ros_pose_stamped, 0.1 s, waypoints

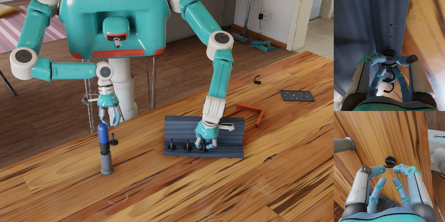R 362 -48 842, 30 5 -95, -77 60 -22, 27, tips 0 -20 123, 20 0 123, 0 20 123, -20 0 123. L 504 303 816, -30 -5 -95, 77 58 -27, 26, tips 0 19 123, 19 0 123, 0 -20 123, -19 0 123. Base. Camera 1631 11 1702, -83 11 -54, 13 99 0
right_pose: {position: {x: 0.3623, y: -0.0482, z: 0.8420}, orientation: {x: -0.446, y: 0.881, z: -0.047, w: 0.149}}
right_gripper: {position: 0.0267}
right_thumb: {thumb_x: 0.0000, thumb_y: -0.0200, thumb_z: 0.1227}
right_index: {index_x: 0.0196, index_y: 0.0000, index_z: 0.1229}
right_middle: {middle_x: 0.0000, middle_y: 0.0201, middle_z: 0.1233}
right_ring: {ring_x: -0.0196, ring_y: 0.0000, ring_z: 0.1232}
left_pose: {position: {x: 0.5044, y: 0.3035, z: 0.8162}, orientation: {x: -0.448, y: -0.880, z: 0.090, w: 0.126}}
left_gripper: {position: 0.0257}
left_thumb: {thumb_x: 0.0000, thumb_y: 0.0194, thumb_z: 0.1229}
left_index: {index_x: 0.0194, index_y: 0.0000, index_z: 0.1231}
left_middle: {middle_x: 0.0000, middle_y: -0.0196, middle_z: 0.1233}
left_ring: {ring_x: -0.0194, ring_y: 0.0000, ring_z: 0.1231}
base: {forward: 0.0000, left: 0.0000, turn_left: 0.000}

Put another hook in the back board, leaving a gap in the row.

right_pose: {position: {x: 0.3679, y: -0.0462, z: 0.8230}, orientation: {x: -0.446, y: 0.882, z: -0.045, w: 0.148}}
right_thumb: {thumb_x: 0.0000, thumb_y: -0.0202, thumb_z: 0.1223}
right_index: {index_x: 0.0202, index_y: 0.0000, index_z: 0.1224}
right_ring: {ring_x: -0.0198, ring_y: 0.0000, ring_z: 0.1227}
left_pose: {position: {x: 0.5045, y: 0.3034, z: 0.8169}, orientation: {x: -0.450, y: -0.880, z: 0.090, w: 0.126}}
left_gripper: {position: 0.0252}
left_thumb: {thumb_x: 0.0000, thumb_y: 0.0186, thumb_z: 0.1230}
left_index: {index_x: 0.0187, index_y: 0.0000, index_z: 0.1231}
left_middle: {middle_x: 0.0000, middle_y: -0.0198, middle_z: 0.1234}
left_ring: {ring_x: -0.0190, ring_y: 0.0000, ring_z: 0.1231}
base: {forward: -0.0011, left: 0.0000, turn_left: 0.000}
